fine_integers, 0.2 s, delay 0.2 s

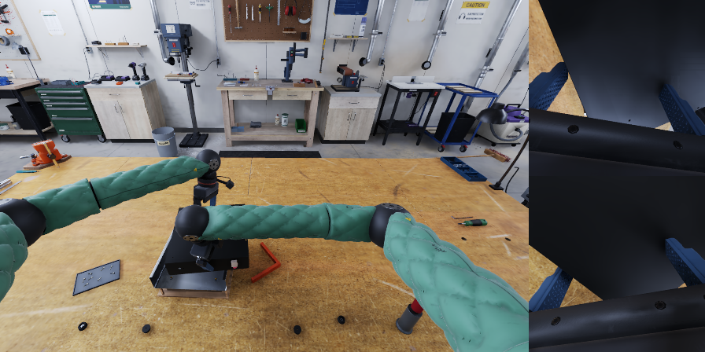R 648 161 965, 36 -11 -93, 90 -22 38, 110. L 800 230 973, -30 11 -95, -92 21 32, 110. Camera 157 5 1568, 84 0 -54, 1 -100 0
64827,16149,96467,22157,17253,3186,11000,79992,23021,97257,18212,-23095,-4180,11000

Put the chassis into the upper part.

65014,23033,95623,23318,15205,3368,11000,78695,27803,95959,16078,-24492,-4582,11000
